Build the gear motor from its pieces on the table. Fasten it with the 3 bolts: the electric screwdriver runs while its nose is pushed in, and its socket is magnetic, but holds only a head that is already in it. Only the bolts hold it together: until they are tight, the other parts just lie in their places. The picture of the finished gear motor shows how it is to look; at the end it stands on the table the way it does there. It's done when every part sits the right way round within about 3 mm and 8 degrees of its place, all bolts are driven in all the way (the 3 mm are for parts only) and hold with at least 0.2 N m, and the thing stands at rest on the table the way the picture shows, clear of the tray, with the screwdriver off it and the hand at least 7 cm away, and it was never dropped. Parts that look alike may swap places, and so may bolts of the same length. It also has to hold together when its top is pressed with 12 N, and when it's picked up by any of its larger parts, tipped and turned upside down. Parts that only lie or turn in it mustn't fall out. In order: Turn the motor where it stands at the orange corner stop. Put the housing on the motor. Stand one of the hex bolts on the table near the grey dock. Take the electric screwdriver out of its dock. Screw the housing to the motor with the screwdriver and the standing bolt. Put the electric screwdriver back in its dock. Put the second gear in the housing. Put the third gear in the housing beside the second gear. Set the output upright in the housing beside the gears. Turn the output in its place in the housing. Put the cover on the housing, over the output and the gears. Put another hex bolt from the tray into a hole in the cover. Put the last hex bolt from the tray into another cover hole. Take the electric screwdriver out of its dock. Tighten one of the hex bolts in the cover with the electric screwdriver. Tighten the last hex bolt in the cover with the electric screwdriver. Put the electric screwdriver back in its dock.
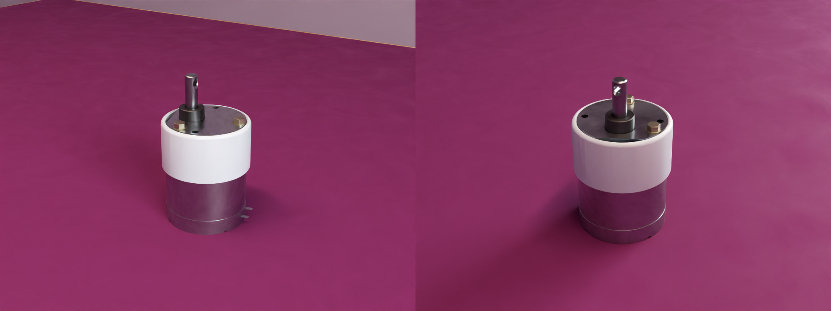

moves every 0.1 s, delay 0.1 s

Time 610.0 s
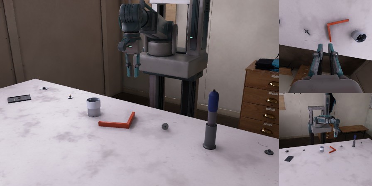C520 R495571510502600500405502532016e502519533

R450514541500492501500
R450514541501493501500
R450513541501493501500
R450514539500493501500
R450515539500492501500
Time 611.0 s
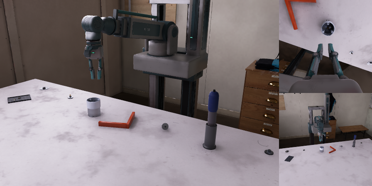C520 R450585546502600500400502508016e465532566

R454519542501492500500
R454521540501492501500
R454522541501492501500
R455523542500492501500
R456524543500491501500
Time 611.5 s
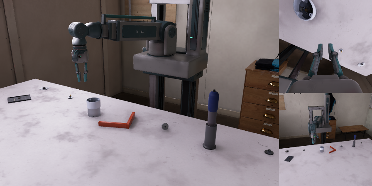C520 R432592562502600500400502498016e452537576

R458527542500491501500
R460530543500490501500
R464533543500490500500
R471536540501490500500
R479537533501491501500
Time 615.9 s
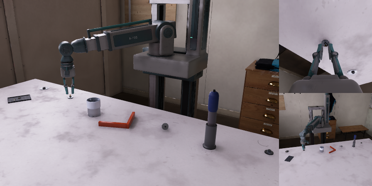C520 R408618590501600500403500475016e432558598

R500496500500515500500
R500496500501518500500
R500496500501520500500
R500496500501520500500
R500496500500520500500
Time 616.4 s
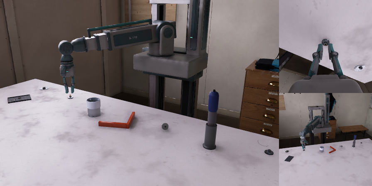C520 R408616590501600500400501499016e432557598

R500497500500518500500
R500500500500515500500
R500504500500510500500
R500509500
R500509500500502500500
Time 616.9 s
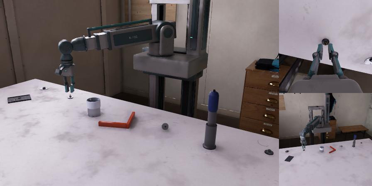C520 R408616590501600500402501522016e432557598

hold
hold
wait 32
R500501500
R500502500
R501504500
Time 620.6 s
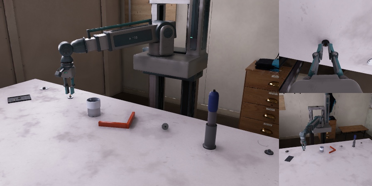C520 R408618590501600500403501523016e432558598

R501506500
R501506499
R500506499
hold
R500503500
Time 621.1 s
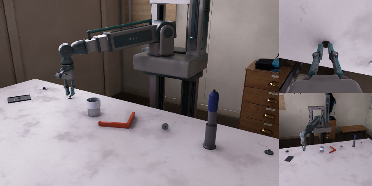C520 R409621590501600500403501523016e432560598

R500501500500500500484
hold
hold
hold
hold
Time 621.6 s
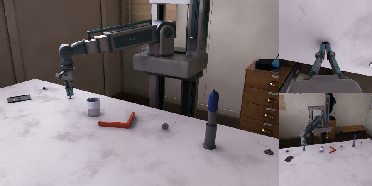C520 R409621590501600500403501523004e432561598

hold
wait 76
R500497500
R500492500
R500484500
R500477500
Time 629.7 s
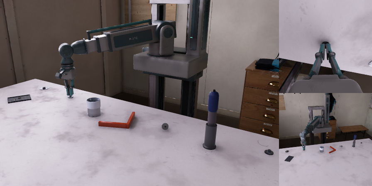C520 R409619590501600500403501523004e432559598

R500475500
R500478500
R500484500
hold
hold
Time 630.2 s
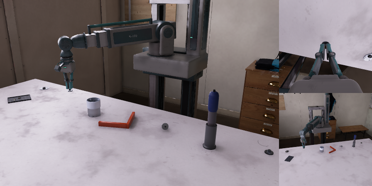C520 R409611590501600500403501523004e432552598

hold
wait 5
B500498500
B500489500
B501476500
B501462500
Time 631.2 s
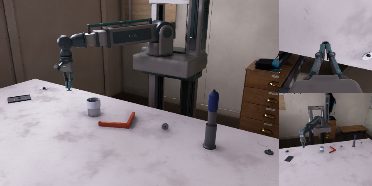C520 R405610592500600500403500523004e429552600

B500450500
B500442500
B501438500
B501438500
B500441500
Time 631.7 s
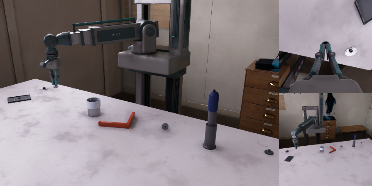C520 R380610608501600500403501523004e403552616

B500447500
B501457500
B501469500
B500484500
hold
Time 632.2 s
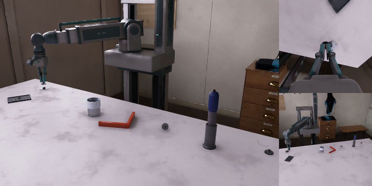C520 R362610619501600500403501523004e387552627

hold
hold
hold
hold
hold
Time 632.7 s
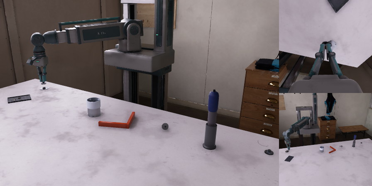C520 R363610619501600500403501523004e386552627

hold
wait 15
R500495500
R500488500
R500479499
R499473497500501500500
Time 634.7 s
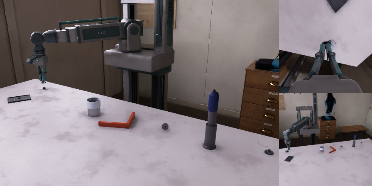C520 R363607619501600500403501523004e386549627

R501471488500502500500
R505472475500505500500
R515475461500506500500
R525478453500507500500
R534482449500507500500
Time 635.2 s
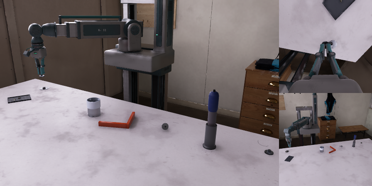C520 R365596610501600501404500528004e388541621

R538486449499507500500
R541490450499507499500
R543492451499506499500
R544493452499506499500
R545494451499506500500
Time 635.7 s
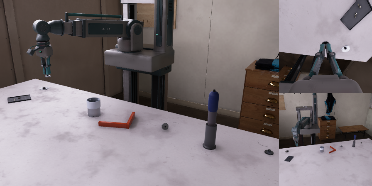C520 R382591589501600501407500537004e401536604

R545495452499506500500
R546497452500506499500
R546498453500506499500
R547499453499506499500
R547500454499506500500
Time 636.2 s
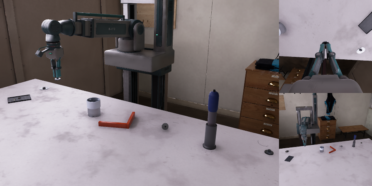C520 R402589569501600501411500545004e417535588

R548501455499506500500
R549502456499506499500
R550502457499506499500
R551503458499506499500
R551505460500506500500
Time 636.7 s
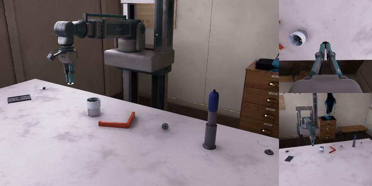C520 R423590550501600500415501553004e434535572

R552509462500506500500
R552512464500506499500
R548517471499507499500
R542520481499507499500
R531523491499506499500
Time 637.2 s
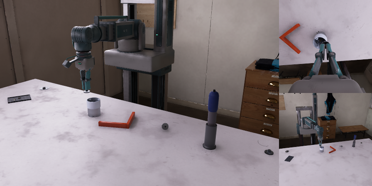C520 R447595534501600500422500562004e454540557

R519522498
R508517500500502500500
hold
hold
hold
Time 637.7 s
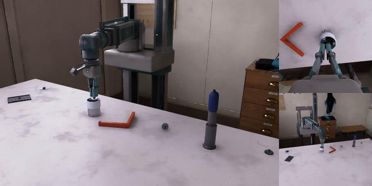C520 R451602534501600500424501565004e458545557

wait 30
R501501500
R502502499499501499500
R503502499
hold
hold
hold
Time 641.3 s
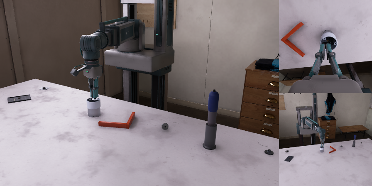C520 R452602534502600499424502565004e459545557

hold
hold
hold
hold
hold
hold
hold
hold
hold
hold
hold
hold
R499500500
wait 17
R500501500
hold
R500502500
hold
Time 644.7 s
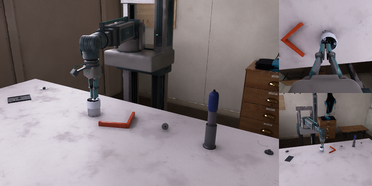C520 R452602534502600499424502565004e458545557

R500502500
hold
R500501500
R500501500
R500502500
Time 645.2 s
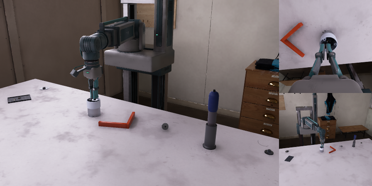C520 R452603534502600499424502565004e458546557

hold
hold
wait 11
R500501500
R500503500
R500505500
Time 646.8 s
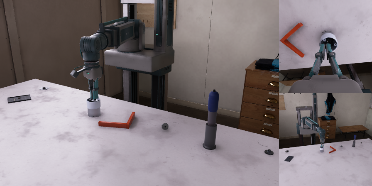C520 R452604534502600499424502565004e458546557

R500506500
R500506500
hold
hold
R500502500
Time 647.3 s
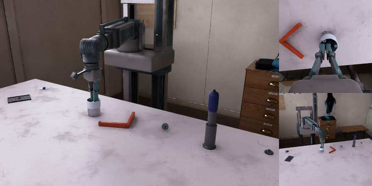C520 R452606534502600499424502565004e458548557

hold
R501502500
hold
R500501500
hold
R500501500500498500500
hold
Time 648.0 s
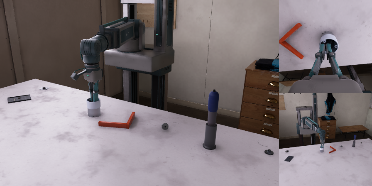C520 R452606534502600499424502565004e458549557

R500502500500501500500
R500502500500505500500
hold
hold
R500501500500498500500
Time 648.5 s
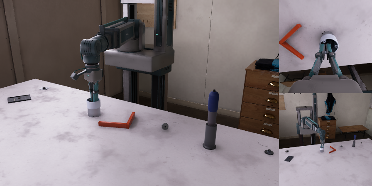C520 R452607534501600499426502567004e459549557

R500501500500496500500
hold
R500501500500499499500
hold
hold
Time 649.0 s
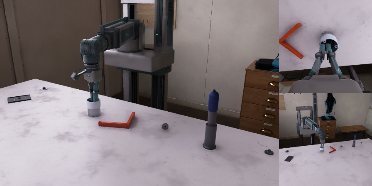C520 R452607534502600499424502565004e458549557

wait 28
R500498500
R500497500500495500500
R500497500500477500500
R500498500500459501500
R500499500500447500500
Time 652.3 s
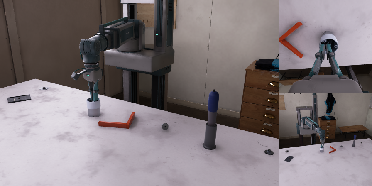C520 R452606534502600499416502554004e458548557

R500500500500443500500
R500500500500441500500
R500500500500441500500
R500500500500441501500
R500500500500441500500
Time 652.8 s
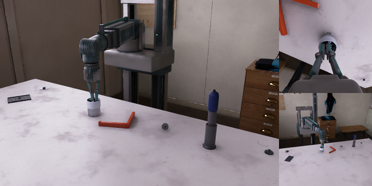C520 R452606533502600501404502472004e458548557

R500500500500441500500
R500500500500441500500
R500500500500442500500
R500500500500441500500
R500500500500441500500
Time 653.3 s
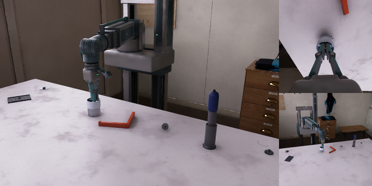C520 R452606533501600502452502413004e459548556

R500501500499441500500
R500501500499441500500
R500500500500441500500
R499500500500441500500
R499500500500447500500
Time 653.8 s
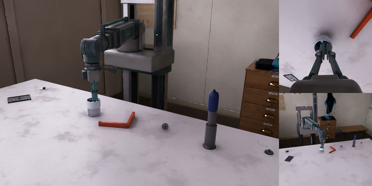C520 R452606533500600501536501407004e459548557

R499500500499465500500
R499500500500483500500
hold
R500500500500499500500
hold
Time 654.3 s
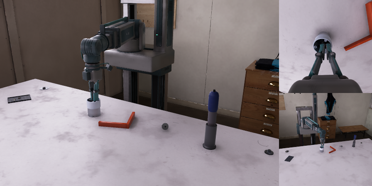C520 R452606533500600501575501434004e459548557

hold
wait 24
R500500500500501500500
R500500500500502500500
R500501501
hold
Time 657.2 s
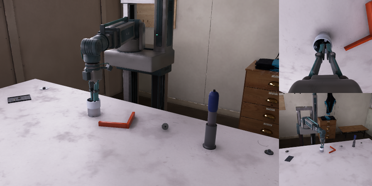C520 R452606534500600501575501433004e459548557

R500501500
R500501500
R500502500
hold
R500502500
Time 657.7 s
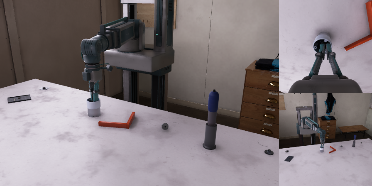C520 R452606534500600501574501433004e459549557

hold
hold
hold
R500500500500498500500
hold
R500500500500501500500
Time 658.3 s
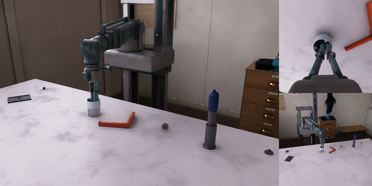C520 R452607534500600501575501434004e459549557

R500500500500505500500
R500500500500505500500
R500500500500502500500
R500500500500498500500
R500500500500495500500
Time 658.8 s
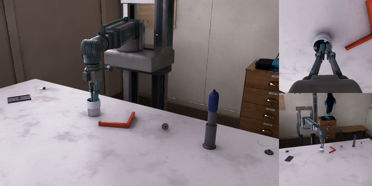C520 R452607534499600501573501431004e459549557

R500501500500497500500
hold
R500500500500501500500
hold
hold
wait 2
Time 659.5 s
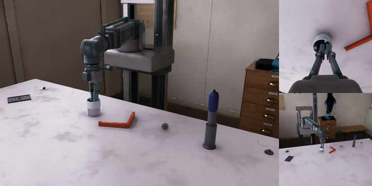C520 R452607534499600501574501433004e459549557

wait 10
R500500500500500500514
R500500500500500500503
hold
hold
hold
hold
